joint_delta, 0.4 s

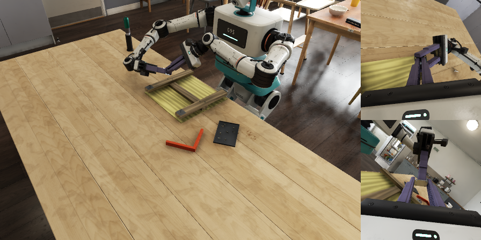R joints 75 38 -96 59 7 88 37, 491 -82 155, -29 94 15, 83 17 54, 37. L joints 91 27 -82 118 -124 63 98, 486 -75 164, 54 -55 -64, -18 -82 54, 6. Torso joints 223. Base. Camera 1138 889 839, -46 -61 -65, -80 60 -1

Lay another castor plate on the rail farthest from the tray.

R501497500496499505502515 L499499499498499499500494 B500500500
